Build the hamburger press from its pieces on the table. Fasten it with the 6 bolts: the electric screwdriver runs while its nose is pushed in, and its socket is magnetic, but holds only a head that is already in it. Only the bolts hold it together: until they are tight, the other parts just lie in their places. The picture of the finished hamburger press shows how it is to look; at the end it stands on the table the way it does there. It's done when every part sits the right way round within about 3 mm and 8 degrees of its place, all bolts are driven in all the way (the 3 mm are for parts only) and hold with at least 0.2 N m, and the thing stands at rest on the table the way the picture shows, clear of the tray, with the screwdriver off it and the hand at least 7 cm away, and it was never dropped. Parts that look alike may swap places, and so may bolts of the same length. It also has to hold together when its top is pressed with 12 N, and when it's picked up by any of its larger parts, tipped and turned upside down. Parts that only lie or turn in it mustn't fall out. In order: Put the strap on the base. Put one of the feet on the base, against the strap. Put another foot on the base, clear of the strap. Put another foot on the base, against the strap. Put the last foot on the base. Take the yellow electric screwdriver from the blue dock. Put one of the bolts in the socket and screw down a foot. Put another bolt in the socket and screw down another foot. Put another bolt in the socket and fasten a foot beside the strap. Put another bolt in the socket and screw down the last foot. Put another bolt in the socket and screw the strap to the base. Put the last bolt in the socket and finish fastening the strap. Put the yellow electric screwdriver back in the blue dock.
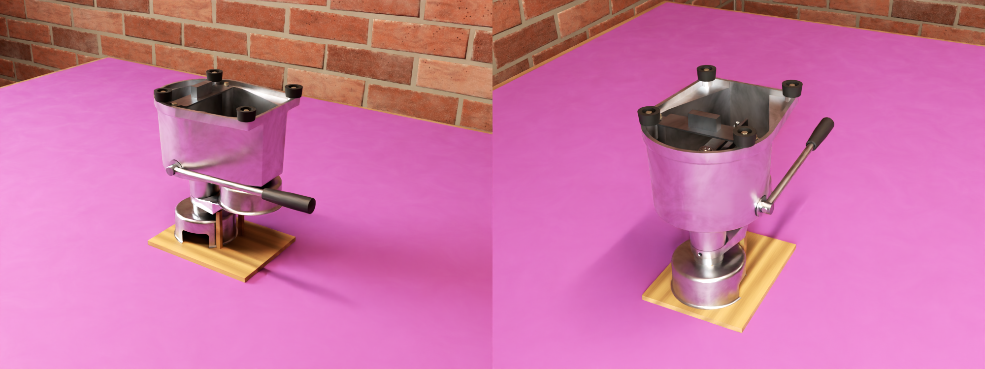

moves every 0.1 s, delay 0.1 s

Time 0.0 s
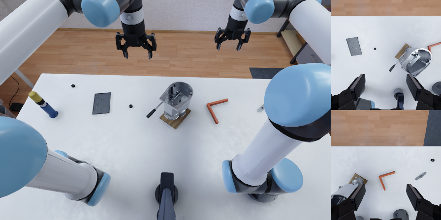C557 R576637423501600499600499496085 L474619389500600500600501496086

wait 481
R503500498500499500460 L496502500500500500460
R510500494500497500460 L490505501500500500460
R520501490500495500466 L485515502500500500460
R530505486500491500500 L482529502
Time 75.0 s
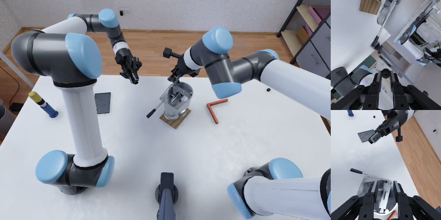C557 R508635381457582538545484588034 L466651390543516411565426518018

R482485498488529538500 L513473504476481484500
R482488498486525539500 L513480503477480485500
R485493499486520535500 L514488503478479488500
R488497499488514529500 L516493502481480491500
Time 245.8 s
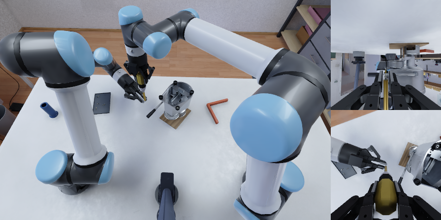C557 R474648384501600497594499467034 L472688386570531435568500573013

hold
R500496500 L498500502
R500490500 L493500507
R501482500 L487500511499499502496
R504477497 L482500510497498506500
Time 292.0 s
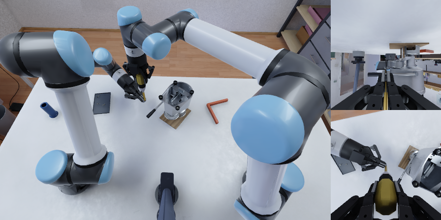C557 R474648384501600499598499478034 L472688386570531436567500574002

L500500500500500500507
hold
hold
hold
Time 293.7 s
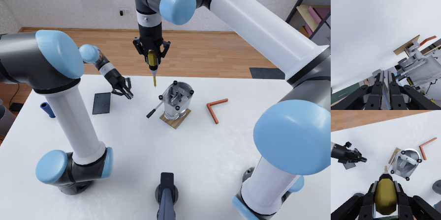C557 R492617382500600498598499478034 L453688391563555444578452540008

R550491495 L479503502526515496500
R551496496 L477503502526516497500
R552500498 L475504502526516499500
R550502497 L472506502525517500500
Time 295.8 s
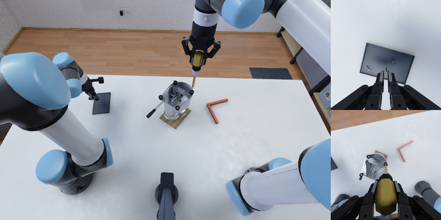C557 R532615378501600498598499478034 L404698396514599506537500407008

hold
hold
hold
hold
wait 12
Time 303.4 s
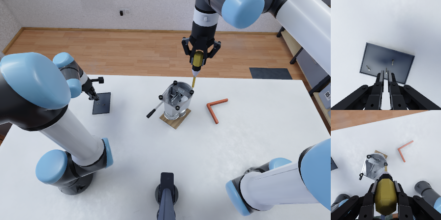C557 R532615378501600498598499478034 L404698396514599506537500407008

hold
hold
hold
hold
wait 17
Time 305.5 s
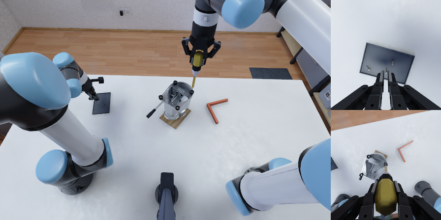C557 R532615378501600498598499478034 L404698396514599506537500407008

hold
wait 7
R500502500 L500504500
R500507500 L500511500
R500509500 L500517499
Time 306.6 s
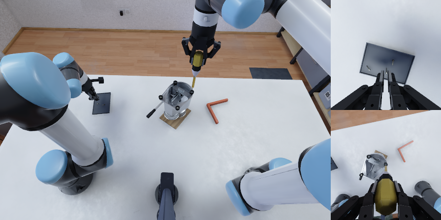C557 R532616379501600498598499478034 L404699397514599506537500407008

R500507500 L500520499
R500505500 L500518499
R500504500 L500513500
R500503500 L500507500
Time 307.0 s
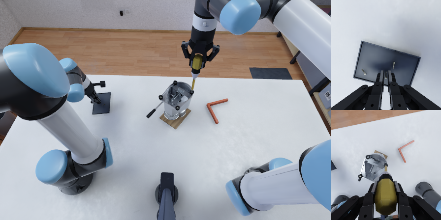C557 R532620378501600498598499478034 L404707396514599505537500407008

R500502500 L501504500
R500502500
R500502500
R500502500
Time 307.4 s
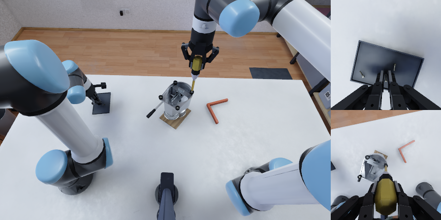C557 R532621378501600498598499478034 L405708396514599506537500407008

hold
hold
hold
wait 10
L500500500500500500495
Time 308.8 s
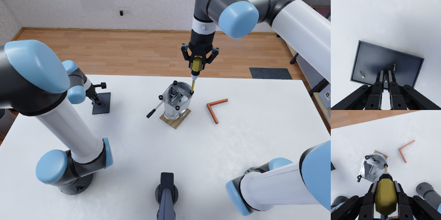C557 R532622378501600498598499478034 L405708396514599506537500407008

R499501499
R499503498
R499503498
hold
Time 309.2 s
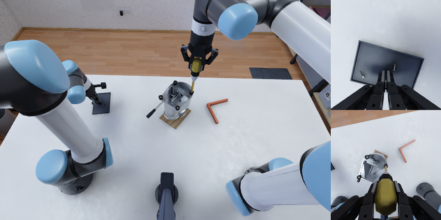C557 R532623378501600498598499478034 L405708396514599506537500407002

R500500500
R500500500
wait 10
R501500501
hold
R501500501
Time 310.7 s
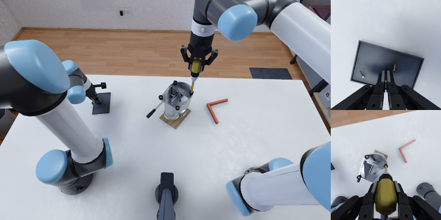C557 R532623378501600498598499478034 L405708396514599506537500407002

hold
R501500501
hold
hold
R500499501
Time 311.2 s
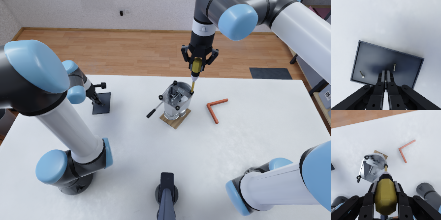C557 R532623378501600498598499478034 L405708396514599506537500407002

hold
R499500500
hold
hold
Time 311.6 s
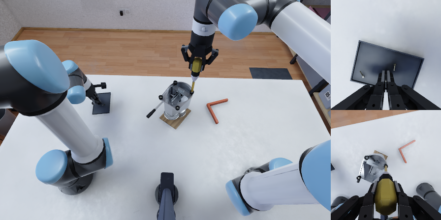C557 R532623379501600498598499478034 L405708396514599506537500407002

R499499499
hold
R500500500
R501500500
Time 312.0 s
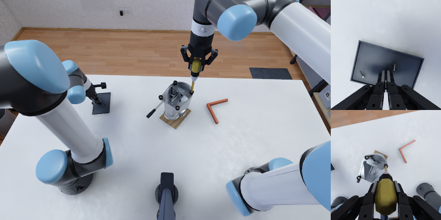C557 R532623378501600498598498478034 L405708396514599506537500407002

hold
hold
hold
hold
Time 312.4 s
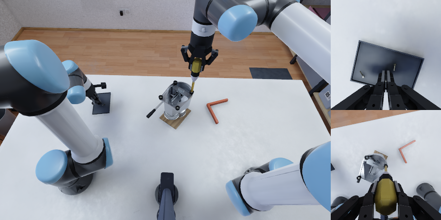C557 R532624378501600499598499478034 L405708396514599506537500407002

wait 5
R500501500
R500502500
R500504500
hold
R500503500
R500504500
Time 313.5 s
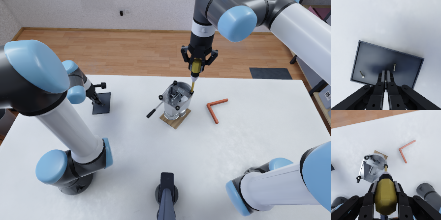C557 R532624378501600498598499478034 L405708396514599506537500407002

hold
R500504500
hold
R500504500
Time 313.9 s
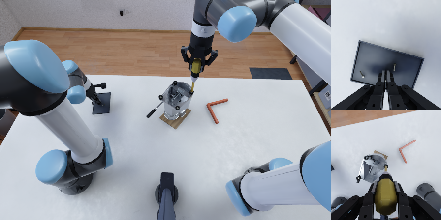C557 R532624378501600498598499478034 L405708396514599506537500407002

R500504500
hold
R500505500
hold
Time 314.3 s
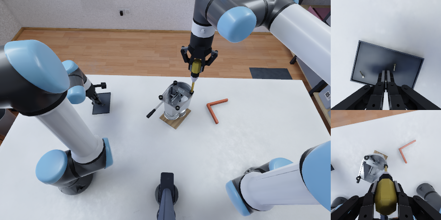C557 R532625379501600498598499478034 L405708396514599506537500407002

hold
hold
hold
hold
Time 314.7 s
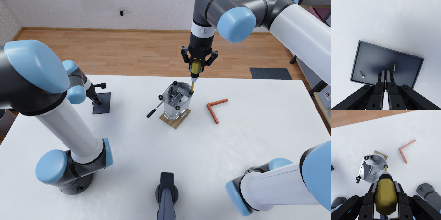C557 R532625379501600498598499478034 L405708396514599506537500407002

R500505499
hold
hold
R500504500
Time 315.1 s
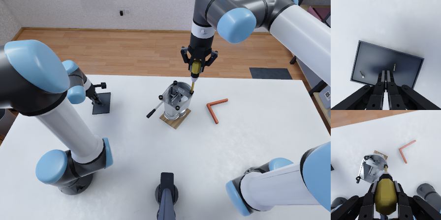C557 R532625378501600499598499478034 L405708396514599506537500407002

hold
R500504500
hold
R500504500
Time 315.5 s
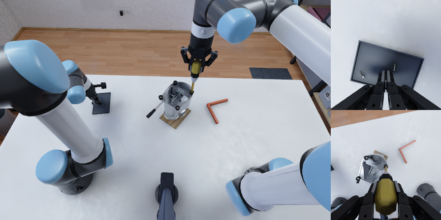C557 R532625378501600498598499478034 L405708396514599506537500407002

hold
R500505500
hold
hold
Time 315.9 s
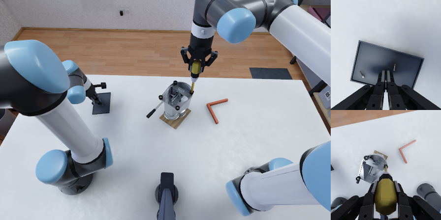C557 R532625379501600498598499478034 L405708396514599506537500407002

R500504500
hold
hold
R500504499
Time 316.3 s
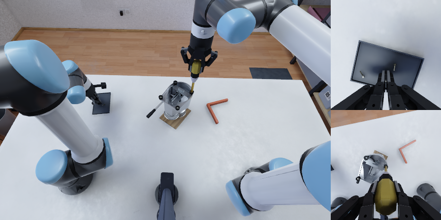C557 R532625379501600498598499478034 L405708396514599506537500407002

hold
R500504500
R500505500
hold
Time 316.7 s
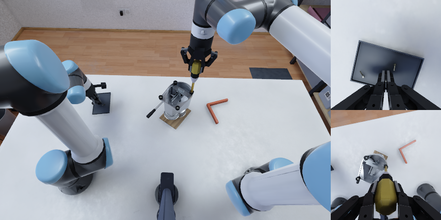C557 R532626378501600498598499478034 L405708396514599506537500407002

hold
R500504500
hold
R500504500
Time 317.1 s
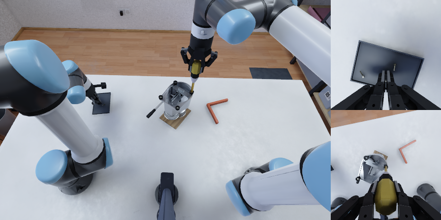C557 R532626378501600498598499478034 L405708396514599506537500407002

R500505500
hold
hold
hold
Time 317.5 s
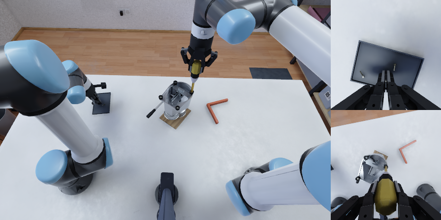C557 R532626379501600498598499479034 L405708396514599506537500407002

hold
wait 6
R500503499
R500497499
R500490500
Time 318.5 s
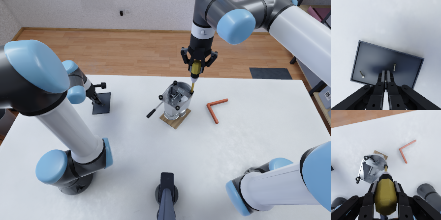C557 R532625378501600499598499478034 L405708396514599506537500407002

R500482500
R500475500
R500478500
R500485500
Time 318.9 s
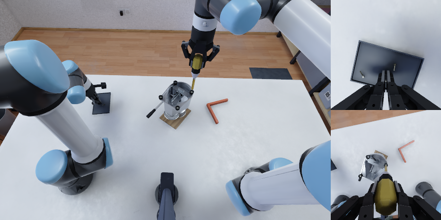C557 R532618378501600498598499478034 L405708396514599506537500407002

R500492500
hold
R500499500
hold
hold
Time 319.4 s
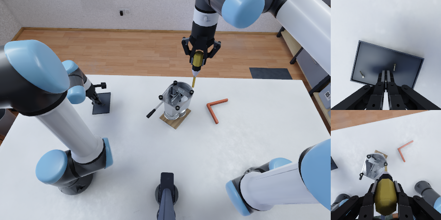C557 R532615378501600498598499478034 L405708396514599506537500407002

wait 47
R498499500 L500499500
R491498501500499500500 L500491500
R482497502 L503484499499498499500
R471495503500498500500 L510480498494493496500
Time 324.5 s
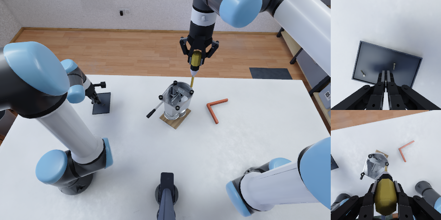C557 R529615379501600498598499479034 L405705396514599506537500407002

R460495504500497501500 L518480497489488493500
R453496505500497501500 L526484496485483490500
R451498505500496500500 L532489495481479488500
R451502505500496500500 L534491495478477489500
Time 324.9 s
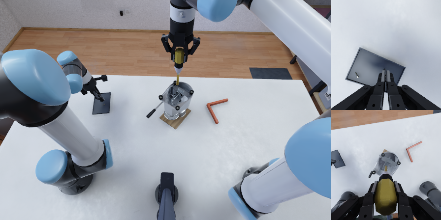C557 R512613381501600498599499483034 L413698394525597493554481418002

R452508505500496501500 L535492495477477490500
R455515504500496501500 L535492495476478492500
R458522504500496501500 L535492495475479494500
R462528504500496501500 L535492496475480495500
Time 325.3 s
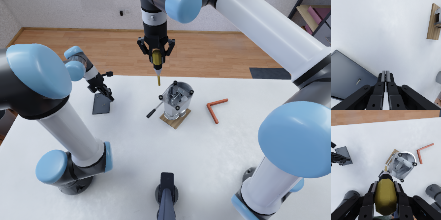C557 R489619383501600498599498490034 L430694392543586471574449457002

R465534504500496501500 L535492496474480496500
R471537503500496501500 L534492496473481498500
R477536503500497501500 L533492495472481500500
R485528501500498501500 L531494495472482502500
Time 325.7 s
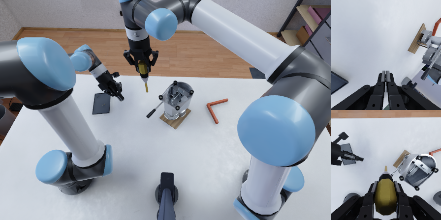C557 R477633384501600498600499495034 L443691390553573457579439496002

R491518500 L530496496471483502500
R497507500 L530497496471484503500
R500502500500499500500 L529498496471485505500
L530498496470486506500
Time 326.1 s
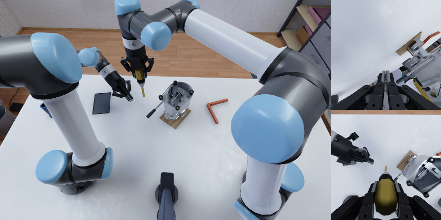C557 R474640384501600498600499497034 L458689388563553443578455544002

L528497497471487507500
L526497497471488508500
L524498497473489508500
L518500497479492506500
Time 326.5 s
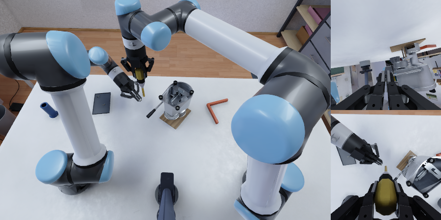C557 R474640384501600498600499497034 L468688387567538437572485568002

L512500498486495503500
L506500499493497501500
hold
L500500500
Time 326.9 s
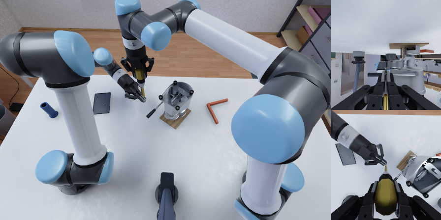C557 R474640384501600498600499497034 L472688386570531435568500574002

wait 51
R500500500
R501505499
R502510499
R501511500
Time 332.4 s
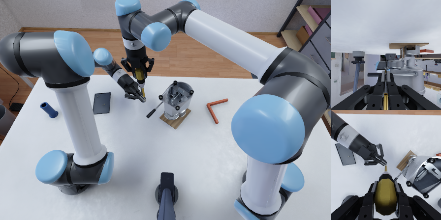C557 R474642384501600498600499497034 L472688386570530436568500574002

R500510500
R500507500
R500505500 L500499500
R500503500
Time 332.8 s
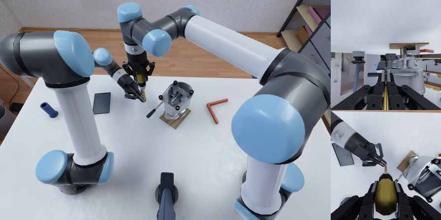C557 R474646384501600498600499497034 L472688386570530436568500574002

R500502500
hold
R500500500
hold
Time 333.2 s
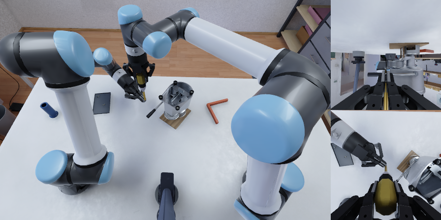C557 R474647384501600498600499497034 L472688386570530436568500574002

hold
hold
R500500500
R499500500500497500500
R498499500500495500500
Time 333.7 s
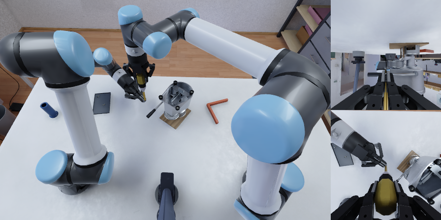C557 R474648384501600498600499499034 L472688386570530436568500574002

R498498500500494500500
R499499499500494501500
R501499498500501501500
R502499498500510501500
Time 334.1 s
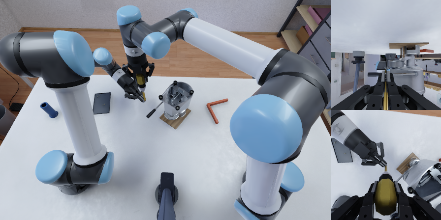C557 R474648384501600498600499505034 L472688386570530435568500574002

R502499500500514500500
R502499501499512500500
R501499502499502500500
R501499502500492500500
